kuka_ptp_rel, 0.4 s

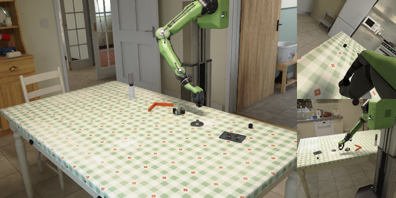R joints -40 53 83 5 54, 286 -484 70, 19 -1 -98, 98 -4 19, 7, tips 15 32 124, 15 62 125, 7 45 62, -10 43 55. Torso joints 844. Base. Camera 1331 -1852 686, -70 64 -32, 69 73 -5

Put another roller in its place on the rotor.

PTP_REL {A1 -6.48, A2 3.37, A3 -9.50, A4 23.06, A5 -6.79}
GRIP(0.0)
SET_index({index_x -0.6, index_y -0.6, index_z -1.0})
